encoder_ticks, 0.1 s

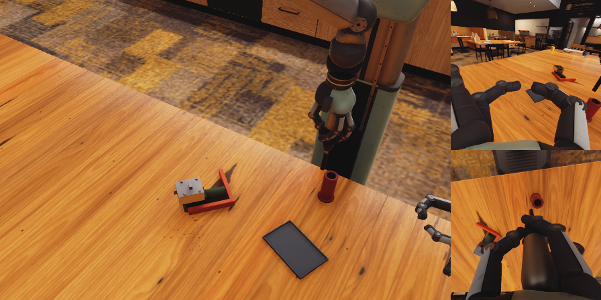R joints 96 0 -112 117 -69 -3 117, 324 32 1003, -1 -3 -100, 3 100 -3, 25, tips 0 -9 144, 23 2 146, 0 34 146, -23 -1 144. L joints -20 38 9 85 -51 44 99, 454 308 973, 64 -77 0, -77 -64 0, 15, tips 0 18 129, 23 -103 129, 0 -15 131, -23 -102 129. Torso joints 885. Base. Camera 1121 246 1679, -61 -39 -69, -54 84 0
3141,2043,772,3375,1265,2011,3378,25,0,-9,144,23,2,146,0,34,146,-23,-1,144,1823,2480,2154,3014,1470,2543,3174,15,0,18,129,23,-103,129,0,-15,131,-23,-102,129,885,0,0,2048

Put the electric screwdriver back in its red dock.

3124,2003,772,3351,1269,2004,3382,11,0,9,135,23,1,145,0,7,138,-23,-1,144,1827,2479,2148,3008,1471,2543,3169,16,0,18,129,23,-104,129,0,-15,131,-23,-102,129,888,0,0,2048
